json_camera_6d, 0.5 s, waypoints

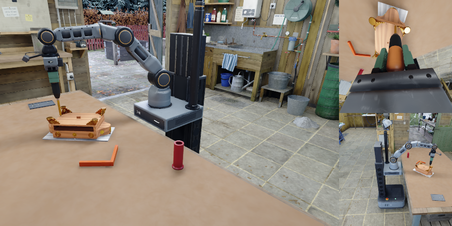R -538 -160 1053, -3 92 40, -40 -37 84, 34. Base. Camera 549, 3 -92 -39
{"arm": {"position": [-0.538, -0.160, 1.053], "rotation": [-0.918, 0.133, -0.374, -0.396, -0.373, 0.839], "gripper": 0.034}, "base": [0.000, 0.000, 0.000]}

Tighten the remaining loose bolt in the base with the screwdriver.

{"arm": {"position": [-0.539, -0.154, 1.055], "rotation": [-0.918, 0.134, -0.373, -0.395, -0.371, 0.840], "gripper": 0.020}, "base": [0.000, 0.000, 0.001]}
